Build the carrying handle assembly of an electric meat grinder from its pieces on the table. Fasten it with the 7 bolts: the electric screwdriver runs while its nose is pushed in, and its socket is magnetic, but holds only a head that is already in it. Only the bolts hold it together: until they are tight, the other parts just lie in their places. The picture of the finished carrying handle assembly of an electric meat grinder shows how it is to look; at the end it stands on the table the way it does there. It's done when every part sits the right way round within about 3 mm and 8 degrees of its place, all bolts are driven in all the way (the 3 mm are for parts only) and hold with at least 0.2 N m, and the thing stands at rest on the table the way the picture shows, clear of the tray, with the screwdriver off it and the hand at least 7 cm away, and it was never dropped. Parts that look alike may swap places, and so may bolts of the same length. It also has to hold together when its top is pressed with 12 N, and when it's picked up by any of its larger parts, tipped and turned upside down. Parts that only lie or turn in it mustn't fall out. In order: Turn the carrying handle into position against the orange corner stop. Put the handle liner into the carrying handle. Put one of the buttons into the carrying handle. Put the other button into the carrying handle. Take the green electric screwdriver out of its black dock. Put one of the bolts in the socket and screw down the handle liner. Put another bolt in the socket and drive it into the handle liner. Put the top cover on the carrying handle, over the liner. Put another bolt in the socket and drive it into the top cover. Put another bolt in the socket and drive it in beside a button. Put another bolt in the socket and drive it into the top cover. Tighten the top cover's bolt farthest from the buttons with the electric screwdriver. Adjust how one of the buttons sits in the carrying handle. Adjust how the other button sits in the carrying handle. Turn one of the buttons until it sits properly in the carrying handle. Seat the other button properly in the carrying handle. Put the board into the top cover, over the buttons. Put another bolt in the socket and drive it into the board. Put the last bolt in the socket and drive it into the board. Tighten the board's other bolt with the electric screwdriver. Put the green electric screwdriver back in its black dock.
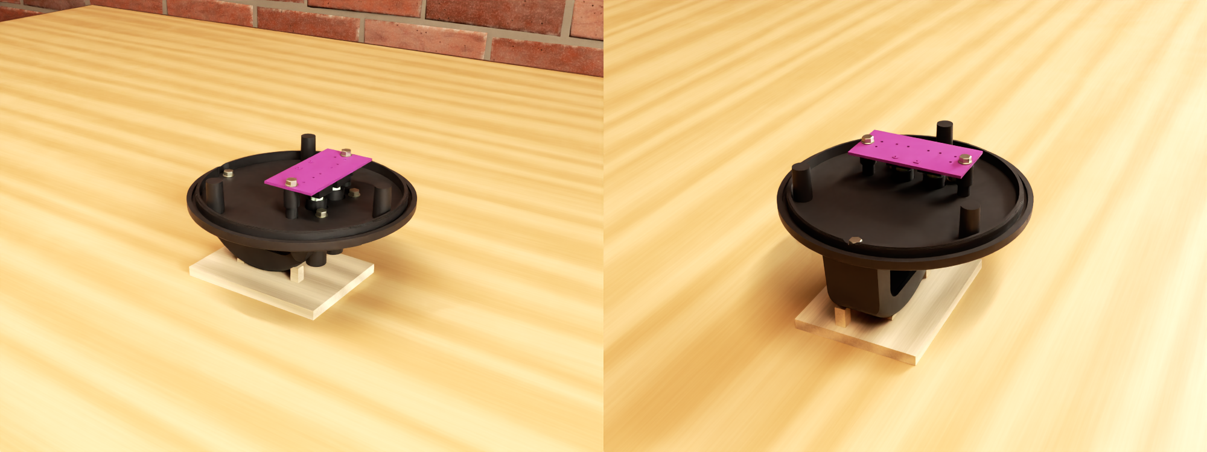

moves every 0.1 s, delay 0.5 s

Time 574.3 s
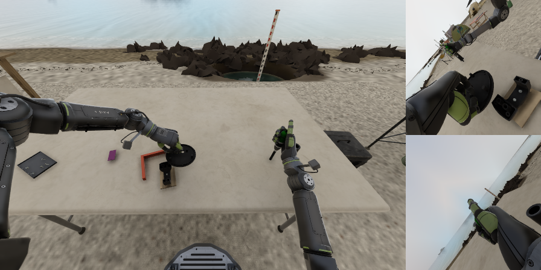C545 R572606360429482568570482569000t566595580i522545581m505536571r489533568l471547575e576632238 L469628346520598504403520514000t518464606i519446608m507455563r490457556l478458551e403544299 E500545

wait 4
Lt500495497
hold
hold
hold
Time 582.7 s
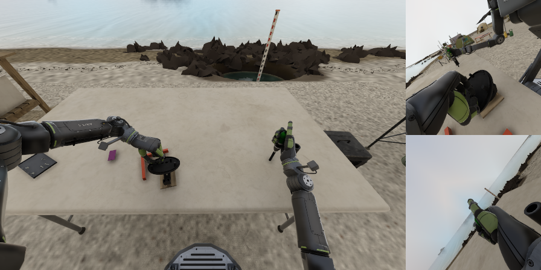C545 R572607360429482568570482569000t566595580i522545581m505536571r489533568l471547575e575632238 L453630334530592473406533506000t518465606i519446608m507455563r490457556l478458551e393556292 E500545

hold
Lt501494497
hold
hold
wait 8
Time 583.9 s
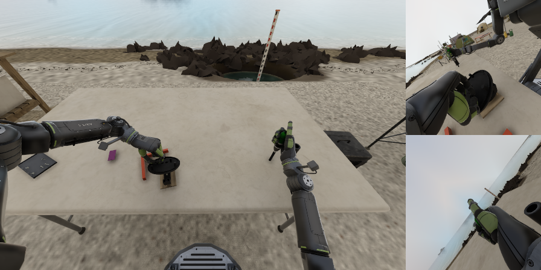C545 R572607360429482568570482569000t566595580i522545581m505536571r489533568l471547575e575632238 L453630334530592473406533506000t518464606i519446608m507455563r490457556l478458551e393556292 E500545

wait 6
L500499499
L500501499503499499500
L500502499506498499500
L500502499505498499500
L500502499
L500502499
L500501499
L500500498
L500501498
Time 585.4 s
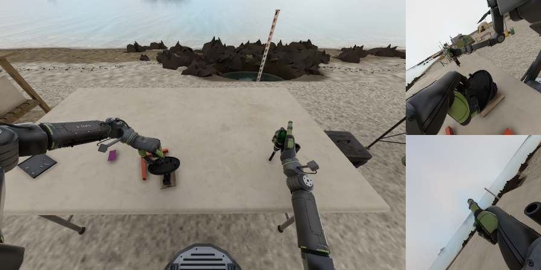C545 R571607360429482568570482569000t566595580i522545581m505536571r489533568l471547575e575632238 L453631334531593479406533506000t518464606i519446608m507455563r490457556l478458551e391557290 E500545

hold
L500500498
L501499497
L501499496
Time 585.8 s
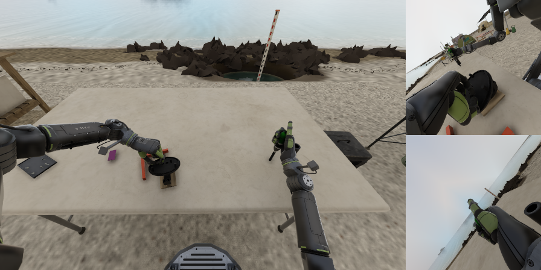C545 R572607361429482568570482569000t566595580i522545581m505536571r489533568l471547575e575632238 L453632334532593479406534506000t518464606i519446608m507455563r490457556l478458551e391557290 E500545

hold
L501499497501500500500
L501499496503500501500
L501499496506500501500
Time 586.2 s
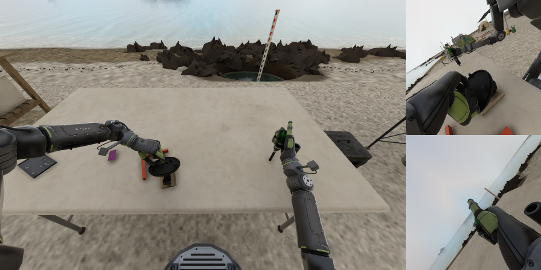C545 R572607360429482568570482569000t566595580i522545581m505536571r489533568l471547575e575632238 L453632334532593479406534506000t518464606i519446608m507455563r490457556l478458551e391558290 E500545

L500498496509500502500
L500498497511499502500t500494497
L500499497511499502500
L500500497510499502500i500505497
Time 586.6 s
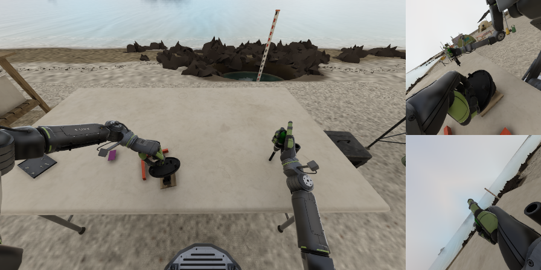C545 R572607360429482568570482569000t566595580i522545581m505536571r489533568l471547575e575632238 L453632333531593480406533506000t518464606i519446608m507455563r490457556l478458551e390557289 E500545

L500500498510499502500
L501500498509499502500t501494497
L501499497509499501500
L501499497508500501500
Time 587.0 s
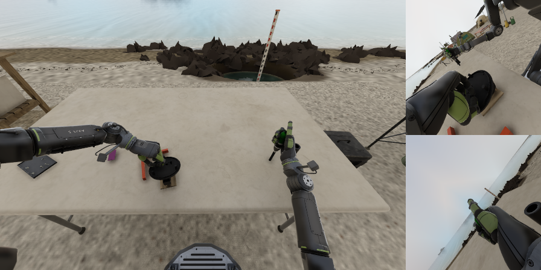C545 R572607360429482568570482569000t566595580i522545581m505536571r489533568l471547575e575632238 L453633332529596493405529510000t518464606i519446608m507455563r490457556l478458551e386555285 E500545

L500499498508500502500i501505497
L501500498506499501500
L501500498504499500500
L500500499501500500500
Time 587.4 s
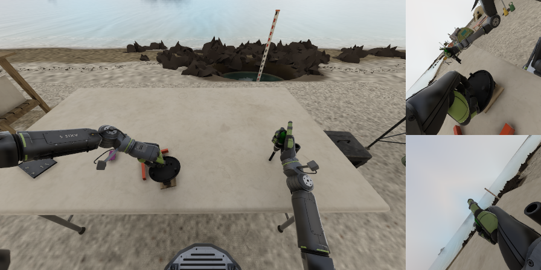C545 R572607361429482568570482569000t566595580i522545581m505536571r489533568l471547575e575632238 L453633332526596507404525512000t517464606i519446608m507455563r490457556l478458551e383554281 E500545

L500500500
L500500500
hold
hold
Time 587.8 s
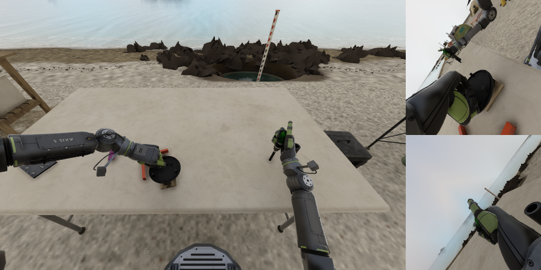C545 R572607361429482568570482569000t566595580i522545581m505536571r489533568l471547575e575632238 L454634332524596517403522514000t517464606i519446608m507455563r490457556l478458551e381554279 E500545

hold
hold
hold
hold
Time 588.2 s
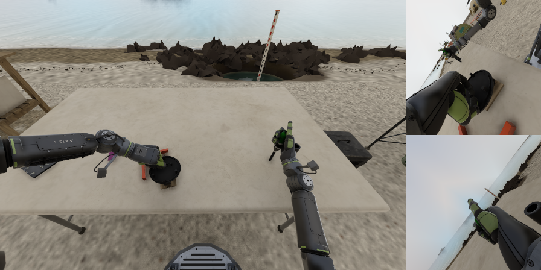C545 R572607361429482568570482569000t566595580i522545581m505536571r489533568l471547575e575632239 L453634332524596517403522514000t517464606i519446608m507455563r490457556l478458551e381554279 E500545

hold
hold
hold
hold
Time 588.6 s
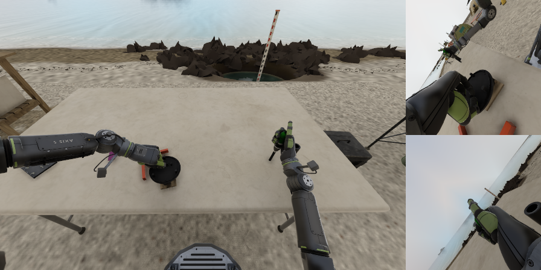C545 R572607361429482568570482569000t566595580i522545581m505536571r489533568l471547575e575632238 L453634332524596517403522514000t517464606i519446608m507455563r490457556l478458551e381554279 E500545

hold
hold
hold
hold
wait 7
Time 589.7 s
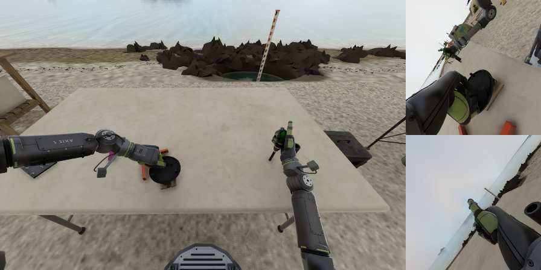C545 R572607361429482568570482569000t566595580i522545581m505536571r489533568l471547575e575632238 L453634332524596517403522514000t517464606i519446608m507455563r490457556l478458551e381554279 E500545

hold
hold
hold
Lt502494497
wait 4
Lt501494497
hold
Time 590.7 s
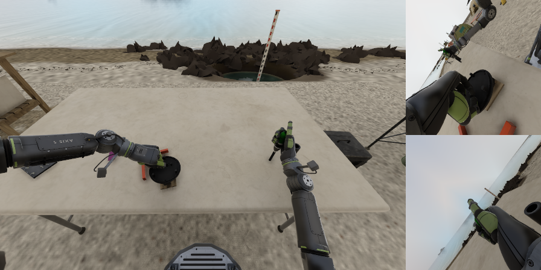C545 R572607361429482568570482569000t566595580i522545581m505536571r489533568l471547575e575632238 L453634332524596517403522514000t518464606i519446608m507455563r490457556l478458551e381554279 E500545

hold
hold
hold
hold
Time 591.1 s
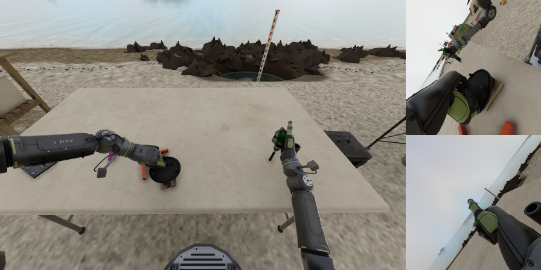C545 R572607361429482568570482569000t566595580i522545581m505536571r489533568l471547575e575632238 L453634332524596517403522514000t518464606i519446608m507455563r490457556l478458551e381554279 E500545

hold
hold
hold
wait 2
Lt501496498i501503498
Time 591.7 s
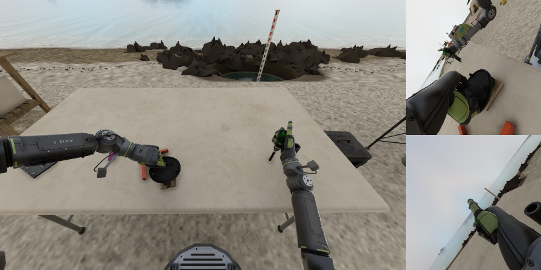C545 R572607361429482568570482569000t566595580i522545581m505536571r489533568l471547575e575632238 L453634332524596517403522514000t518464606i519446608m507455563r490457556l478458551e381554279 E500545

Lt500499500i500501500
L500498499t500502500i500498500
hold
Lt500502500
Lt500499500i499497500m500501504r500501503l500501503
Lt500501500i499495500m500501506r500503506l500502505
L501497500m500500506r500502508l500502506
L501495499t500502500i500496500m500500503l501501505
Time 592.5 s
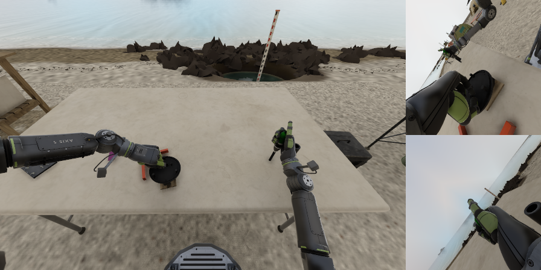C545 R572607361429482568570482569000t566595580i522545581m505536571r489533569l471547576e575632238 L453634332524596517403522514000t518465606i519445608m507455563r490457555l478458551e381554279 E500545

L501493499t500502500i500498500m500500502r500500504l501501504
L500492499m500500502r500500503
L500490500m500500505
L500488502
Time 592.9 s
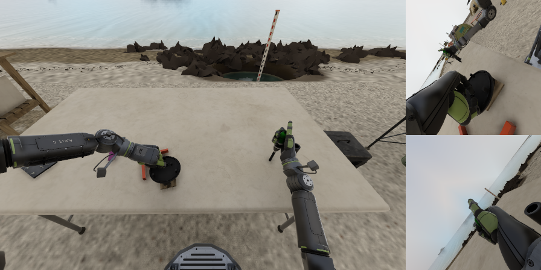C545 R572607361429482568570482569000t565595580i522545580m505536570r489533567l471547575e575632239 L453634332524596517403522514003t518466606i518440608m507456567r490460560l478460554e381554279 E500545

L501487506
L501486510
L502487511
L502490510
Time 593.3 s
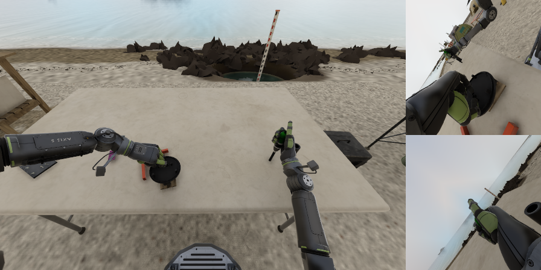C545 R572607361429482568570482569000t565595580i522545580m505536570r489533567l471547575e575632239 L453631332524596517403522514006t518468606i518438608m507456571r490460565l479461559e381552278 E500545

L501494507
L501496504
hold
hold
